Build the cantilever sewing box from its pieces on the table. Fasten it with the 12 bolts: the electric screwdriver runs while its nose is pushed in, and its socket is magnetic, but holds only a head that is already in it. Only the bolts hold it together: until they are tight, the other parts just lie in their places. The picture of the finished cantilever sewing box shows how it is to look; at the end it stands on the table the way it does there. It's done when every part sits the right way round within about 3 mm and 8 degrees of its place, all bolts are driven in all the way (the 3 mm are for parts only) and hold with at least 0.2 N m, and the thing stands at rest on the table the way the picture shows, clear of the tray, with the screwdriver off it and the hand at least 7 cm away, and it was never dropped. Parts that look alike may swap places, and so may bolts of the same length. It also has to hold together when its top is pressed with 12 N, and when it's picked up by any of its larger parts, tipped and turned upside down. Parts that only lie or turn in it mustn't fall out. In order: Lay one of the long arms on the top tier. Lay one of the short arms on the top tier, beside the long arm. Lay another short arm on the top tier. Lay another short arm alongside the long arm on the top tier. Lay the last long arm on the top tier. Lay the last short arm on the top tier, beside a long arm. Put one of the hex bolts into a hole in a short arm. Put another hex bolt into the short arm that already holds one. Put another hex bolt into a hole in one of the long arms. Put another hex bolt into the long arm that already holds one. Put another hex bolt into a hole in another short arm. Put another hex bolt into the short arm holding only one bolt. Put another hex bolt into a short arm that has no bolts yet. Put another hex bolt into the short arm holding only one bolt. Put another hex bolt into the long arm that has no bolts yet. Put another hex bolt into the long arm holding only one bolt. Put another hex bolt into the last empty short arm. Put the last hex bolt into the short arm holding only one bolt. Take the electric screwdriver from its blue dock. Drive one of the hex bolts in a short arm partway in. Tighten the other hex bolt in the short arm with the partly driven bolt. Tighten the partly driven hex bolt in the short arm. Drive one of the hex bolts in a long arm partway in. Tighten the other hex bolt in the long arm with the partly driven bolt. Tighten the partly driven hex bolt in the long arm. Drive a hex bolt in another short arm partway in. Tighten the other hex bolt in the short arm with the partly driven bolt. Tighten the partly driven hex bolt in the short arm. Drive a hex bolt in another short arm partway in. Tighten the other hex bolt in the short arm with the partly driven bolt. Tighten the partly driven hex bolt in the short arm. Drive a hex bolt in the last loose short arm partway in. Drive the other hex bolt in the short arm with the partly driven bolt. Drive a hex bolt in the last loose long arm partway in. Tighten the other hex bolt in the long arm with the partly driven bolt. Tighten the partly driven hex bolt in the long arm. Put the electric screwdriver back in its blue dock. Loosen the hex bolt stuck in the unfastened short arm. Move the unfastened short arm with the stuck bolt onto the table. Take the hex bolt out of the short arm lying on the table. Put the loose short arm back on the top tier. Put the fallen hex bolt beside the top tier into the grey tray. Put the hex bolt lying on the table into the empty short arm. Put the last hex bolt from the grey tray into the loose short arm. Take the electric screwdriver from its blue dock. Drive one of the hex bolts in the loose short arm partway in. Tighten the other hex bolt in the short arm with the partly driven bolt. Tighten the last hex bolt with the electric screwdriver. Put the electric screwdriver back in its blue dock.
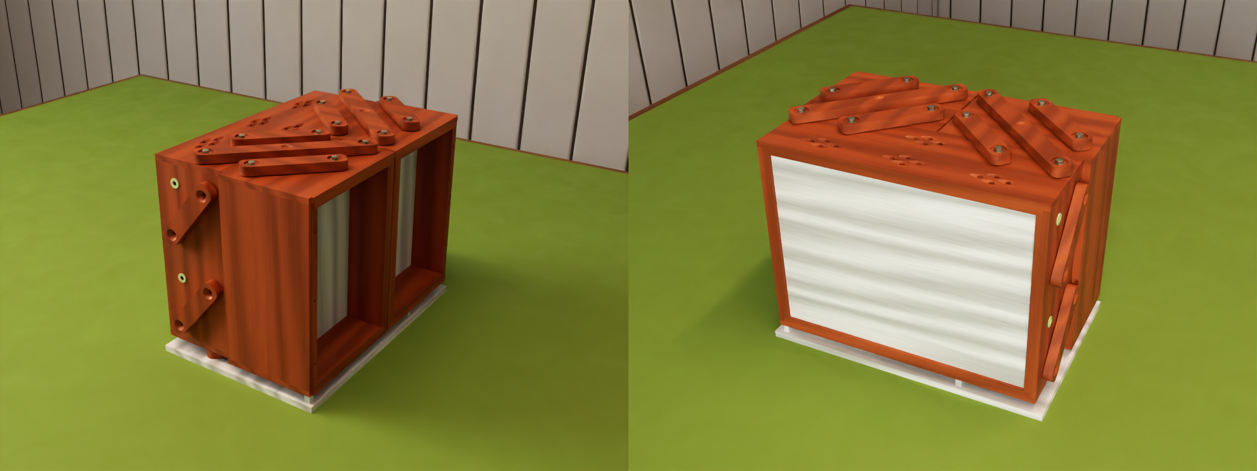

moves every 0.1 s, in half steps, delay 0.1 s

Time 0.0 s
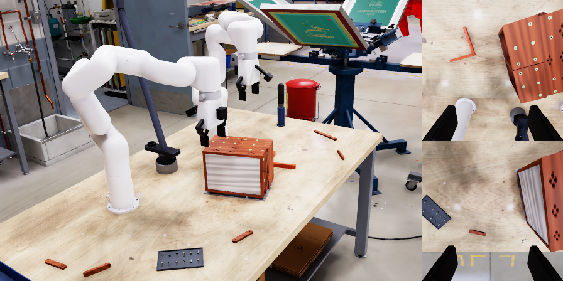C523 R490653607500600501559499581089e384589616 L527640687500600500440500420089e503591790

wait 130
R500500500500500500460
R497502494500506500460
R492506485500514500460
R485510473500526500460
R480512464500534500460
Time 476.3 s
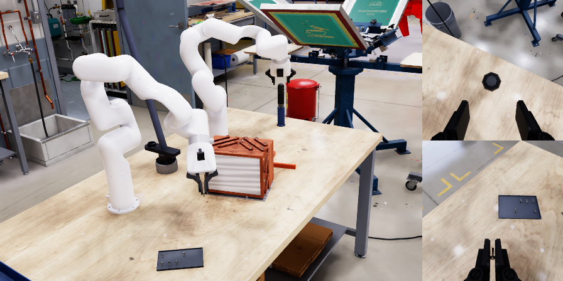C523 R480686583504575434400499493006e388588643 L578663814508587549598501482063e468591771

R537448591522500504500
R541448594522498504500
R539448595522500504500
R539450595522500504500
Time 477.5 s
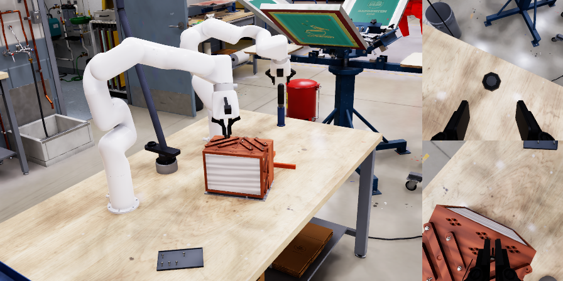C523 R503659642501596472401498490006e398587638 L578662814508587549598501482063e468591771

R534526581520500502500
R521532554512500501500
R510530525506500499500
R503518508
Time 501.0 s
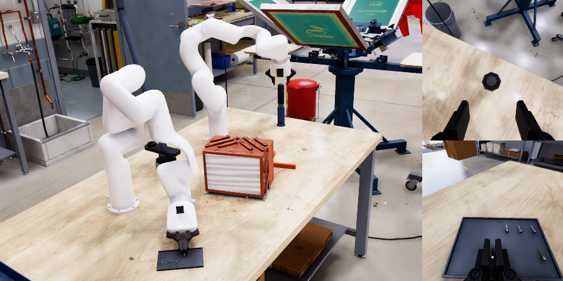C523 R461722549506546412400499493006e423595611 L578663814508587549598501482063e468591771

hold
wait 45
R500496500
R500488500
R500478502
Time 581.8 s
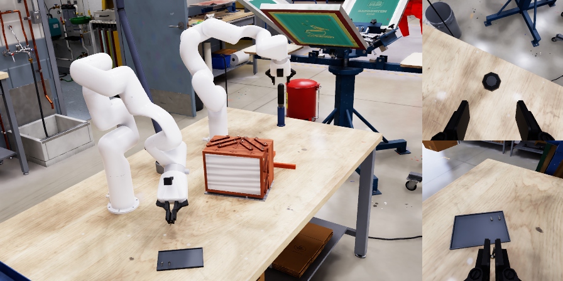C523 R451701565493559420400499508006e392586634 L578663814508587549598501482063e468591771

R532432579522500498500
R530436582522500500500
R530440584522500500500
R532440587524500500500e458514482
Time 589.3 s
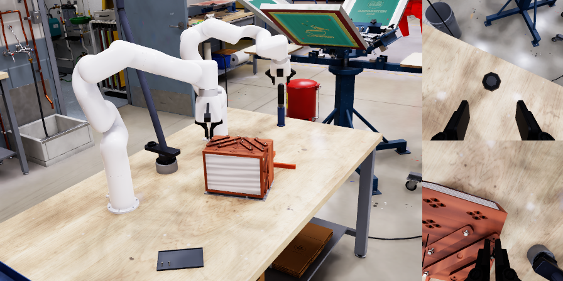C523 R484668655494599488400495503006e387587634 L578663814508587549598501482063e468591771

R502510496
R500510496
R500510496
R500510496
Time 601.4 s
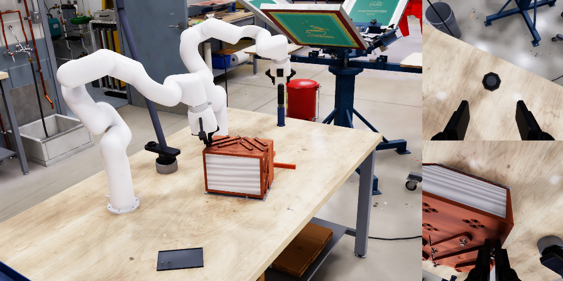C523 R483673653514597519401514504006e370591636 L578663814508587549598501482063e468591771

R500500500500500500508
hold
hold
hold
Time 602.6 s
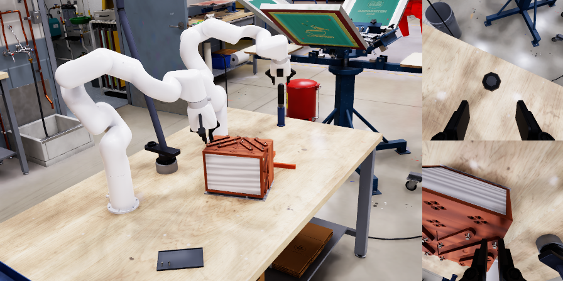C523 R483669651514598517401514504014e369591636 L578663814508587549598501482063e468591771

R500518398472498505500
R502526393470498503500
R502534391470500505500
R500536396470498505500
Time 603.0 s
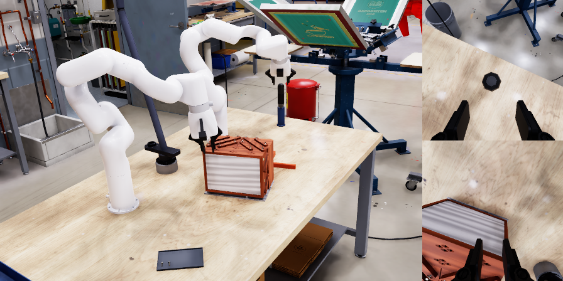C523 R484672630511599499401511501026e372591639 L578663814508587549598501482063e468591771

R498536396468498503500
R496540394468498503500
R494538392468498501500
R488540393468498501500
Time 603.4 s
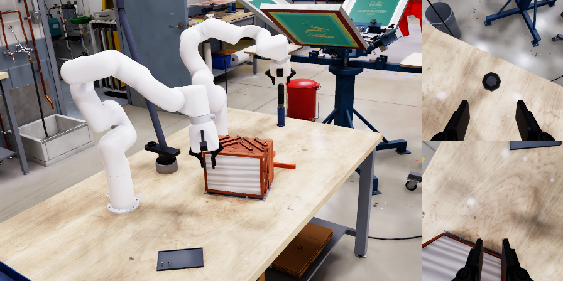C523 R483680609509597478400508497026e377589641 L578663814508587549598501482063e468591771

R484536397466498501500
R476540398466498503500
R473538404466498501500
R465540403466498501500
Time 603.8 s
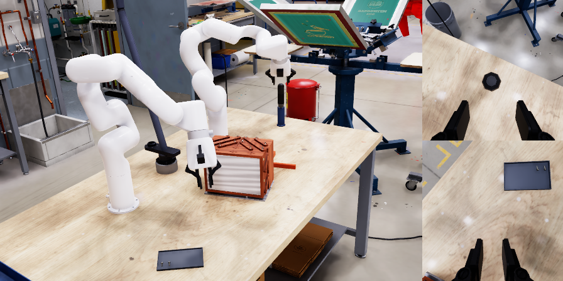C523 R480687587508590458400506494026e383588642 L578663814508587549598501482063e468591771

R459540407466496499500
R453542408466496499500e539496486
R448542415468498499500
R444540417468498501500
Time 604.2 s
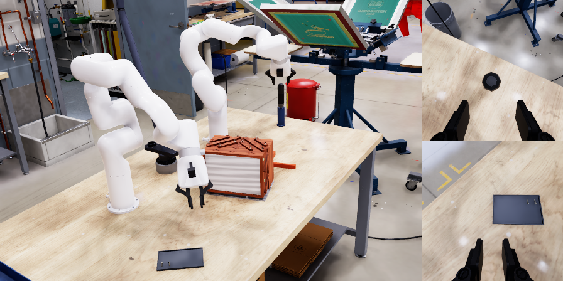C523 R472695568508578438400504492026e391587641 L578662814508587549598501482063e468591771

R440542417468498501500
R440542419466498501500
R440546419468498499500
R445548425470496499500
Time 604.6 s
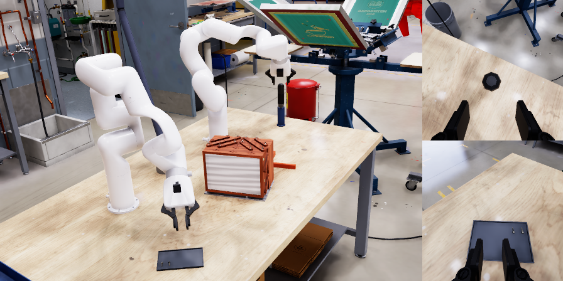C523 R460703551509562422401501490026e399586632 L578663814508587549598501482063e468591771

R447558431472498499500
R463558447476498498500
R475552470
R491534489494500501500
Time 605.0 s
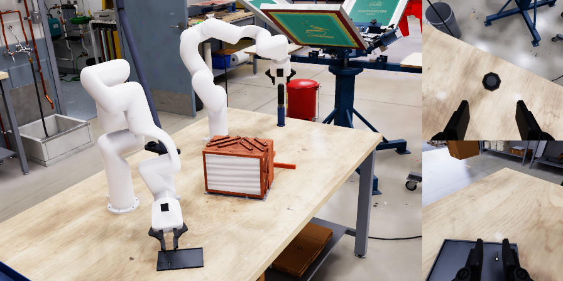C523 R450714538511548413401500488026e408589616 L578663814508587550598501482063e468591771

R498518498
hold
hold
hold
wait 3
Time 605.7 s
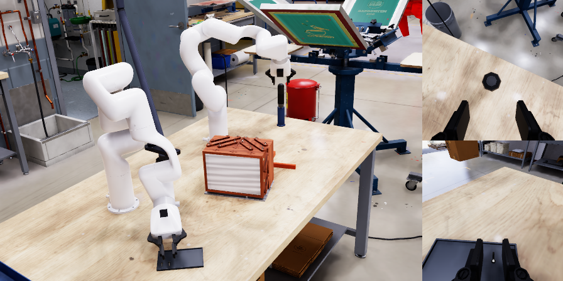C523 R450718537510547412401500488026e412592610 L578663814508587549598501482063e468591771

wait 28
R500502500500500500484
R498506500
R498510502
R498510500
R500512500
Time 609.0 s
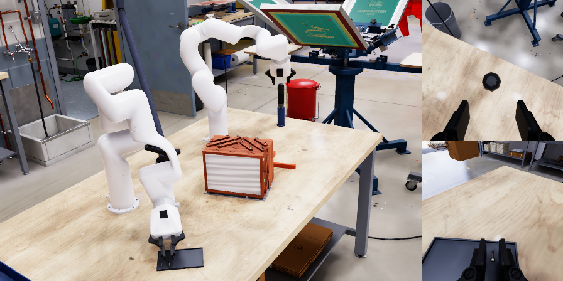C523 R449719537510547412401500488012e412592609 L578663814508587549598501482063e468591771

R500510500
R500512502
R500510500
R500510500
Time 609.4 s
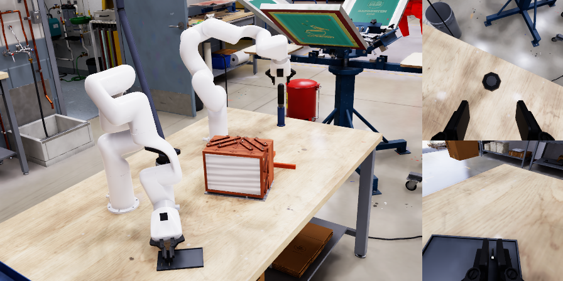C523 R449721538510547412401500488010e414593607 L578663814508587549598501482063e468591771

R500506500
R500506502
R500504500
R500500500500500500490
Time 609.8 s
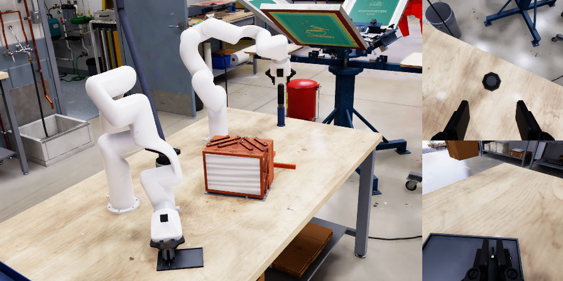C523 R449722537510547412401500488010e415594605 L578663814508587549598501482063e468591771

hold
hold
hold
hold
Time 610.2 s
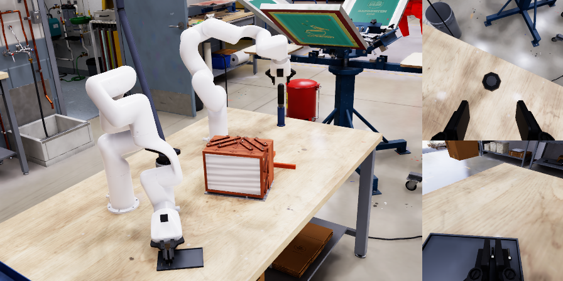C523 R449722537510547412401500488006e415594605 L578663814508587549598501482063e468591771

hold
hold
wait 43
R500498500
R500492500
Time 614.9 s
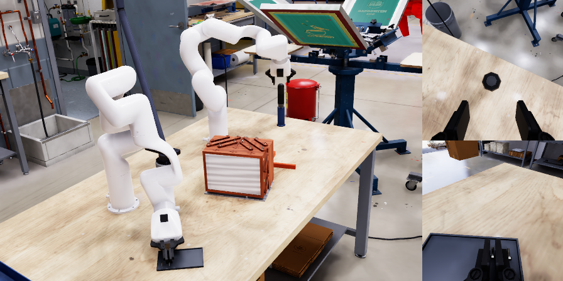C523 R449722537510547412401500488006e415594605 L578663814508587549598501482063e468591771

R500482500
R502472502
R509458507502500500500
R524436518506500501500
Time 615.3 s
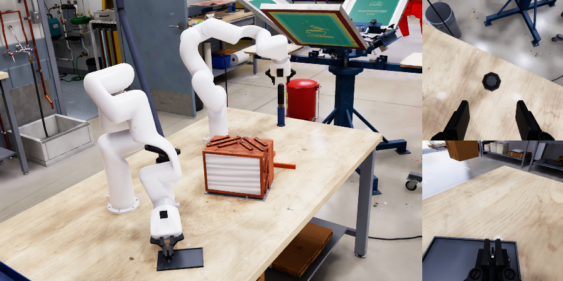C523 R450718538510547412401500488006e413592609 L578663814508587549598501482063e468591771

R537418529510500501500
R547408534512500501500
R552406537512500503500
R554408537514500503500
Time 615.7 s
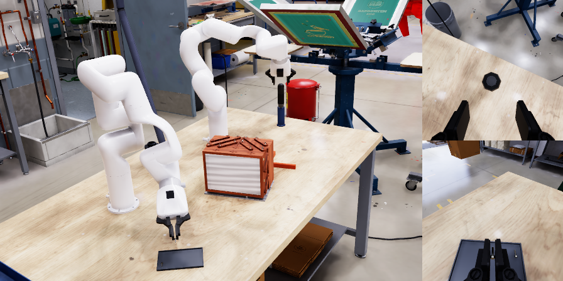C523 R457701543510552415401500488006e403587626 L578663814508587549598501482063e468591771

R556410543514498501500
R553416547516494500500
R554420561516486502500
R551428571518478504500
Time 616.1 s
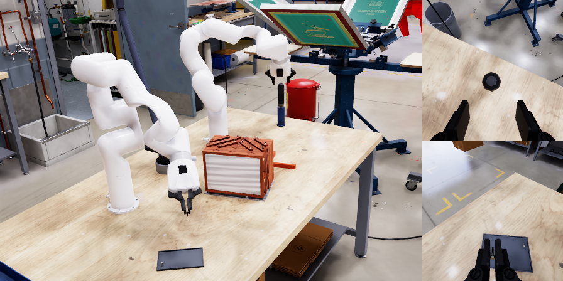C523 R468684553511560421401499486006e392587642 L578663814508587549598501482063e468591771

R548440582518472504500
R544452586518468504500
R539462589519466506500
R535470591517464506500
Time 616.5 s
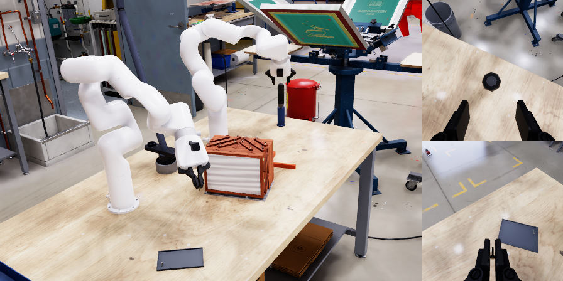C523 R477672570523570432406499467006e379591650 L578663814508587549598501482063e468591771

R531476589517462508500
R529482590517462508500
R526482586515462509500
R524486586513462511500
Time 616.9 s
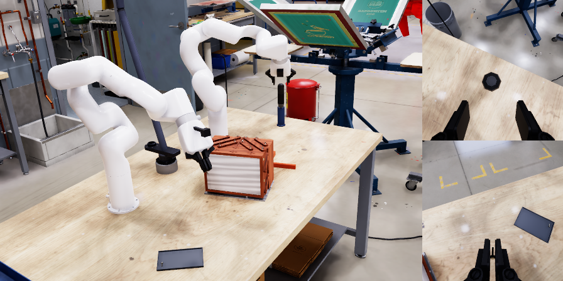C523 R484667588535578448418499443006e366594647 L578663814508587549598501482063e468591771

R522488586513462511500
R522490582511464511500
R520494580509464513500
R520496580509462513500e505494451
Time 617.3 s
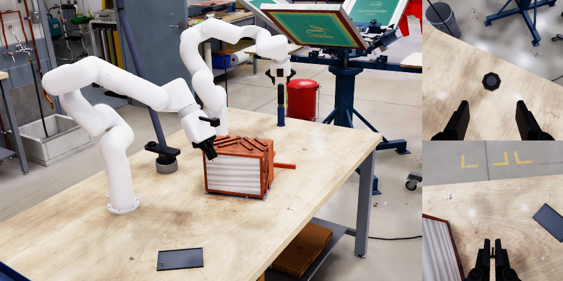C523 R488664605541584464435499424006e361595638 L578663814508587549598501482063e468591771

R518496585509462513500
R518496581509462513500
R518496583507462513500
R516496581505462514500
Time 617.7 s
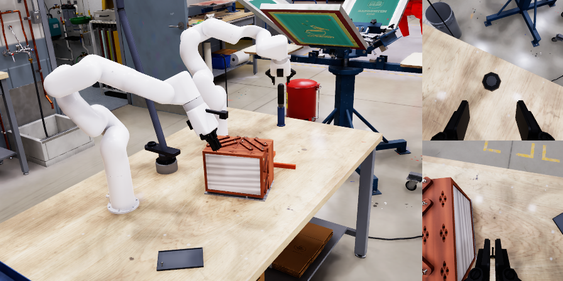C523 R492664622540589480459499409006e362594630 L578663814508587549598501482063e468591771

R516498581503462514500
R516498581503462514500
R518498581504462516500
R518496581503464514500
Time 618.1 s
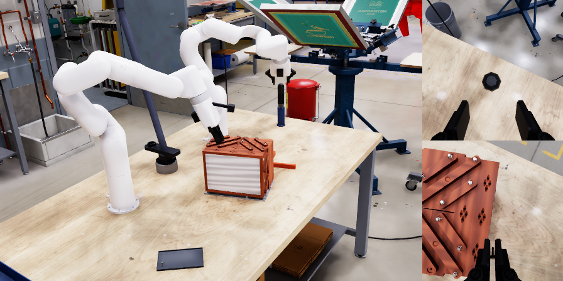C523 R495663638535593493484498401006e369591625 L578662814508587549598501482063e468591771

R516498581501464514500
R516500579499462514500
R516500579499462514500
R516502581499462514500
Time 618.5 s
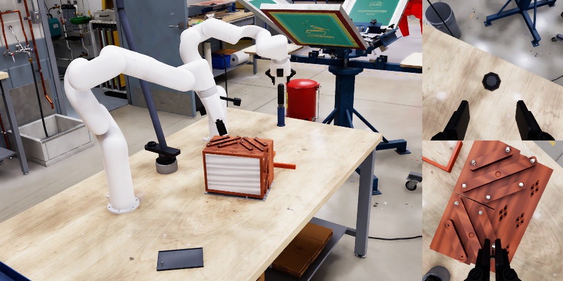C523 R499663655526597501511498401006e380588625 L578662814508587549598501482063e468591771

R516502579497464514500
R515508573497466512500
R514510563497470510500
R508518539499480506500
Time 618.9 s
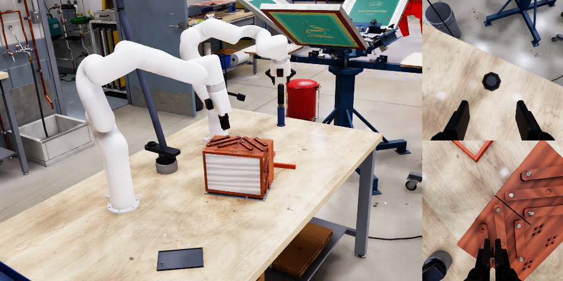C523 R502664671516599504536498407006e393586629 L578662814508587549598501482063e468591771

R504518520498490504500
R501514506
hold
R500500498
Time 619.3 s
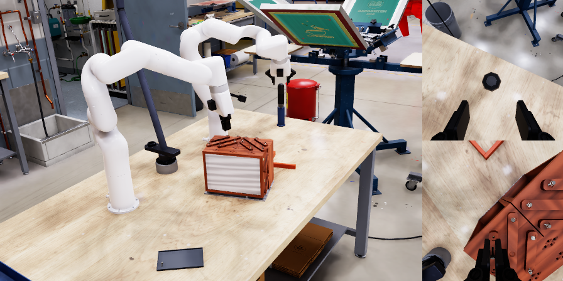C523 R503666675513599504542498409006e398586632 L578663814508587549598501482063e468591771

hold
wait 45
R502504500
R504508500
R506510499
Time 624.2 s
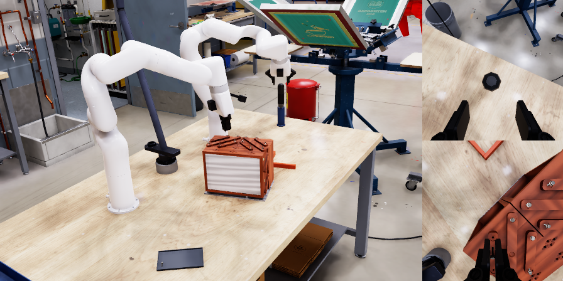C523 R503667674513599504542498409006e398586632 L578663814508587549598501482063e468591771

R506510501
R506510501
R504510502
R504510502
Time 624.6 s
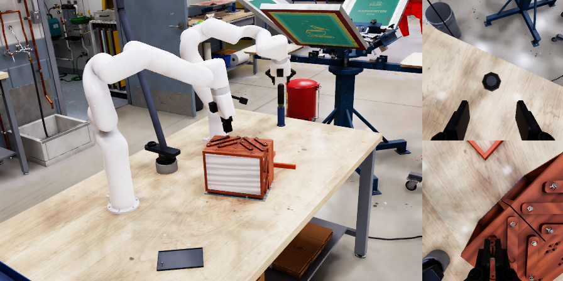C523 R504669675513599504542498409006e399586633 L578663814508587549598501482063e468591771

R504510502
R502510502
R500508500
hold
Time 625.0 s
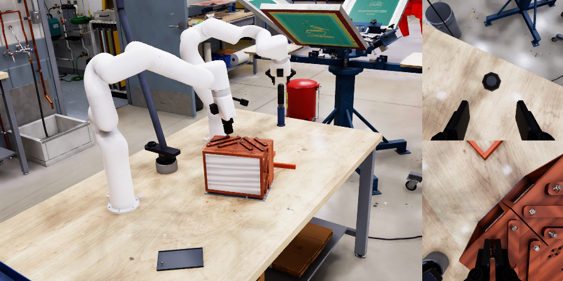C523 R505671675513599504542498409006e400587633 L578663814508587549598501482063e468591771

R498504498
R500502500499500506500
R502504500494500517500
R504504502490500525500
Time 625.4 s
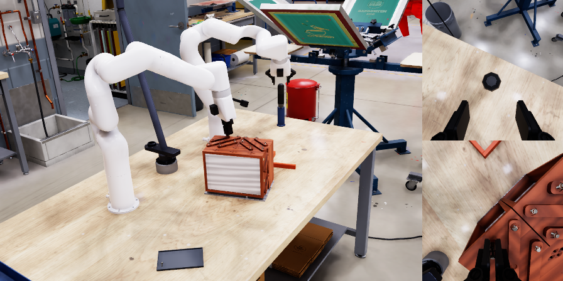C523 R505672675510599503542499409006e401587633 L578663814508587549598501482063e468591771

R504504502489500529500
R504502502489500529500
R504502502489500529500
R504502502492500523500
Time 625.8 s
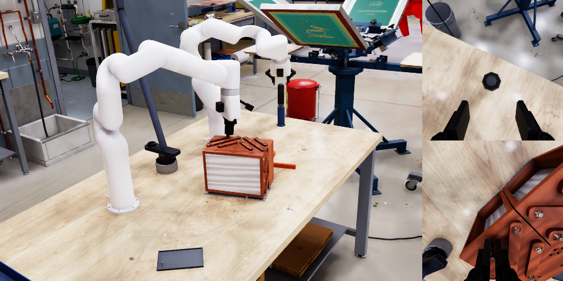C523 R505672675491600496542500409006e412589639 L578662814508587549598501482063e468591771

R502504502495500513500
hold
R502502500
hold
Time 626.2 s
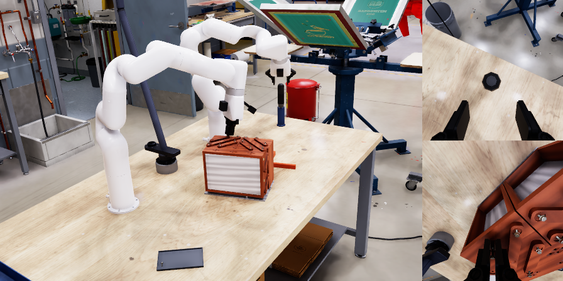C523 R506673675483598493542501409006e419591642 L578663814508587549598501482063e468591771

R502502500
hold
hold
hold
hold
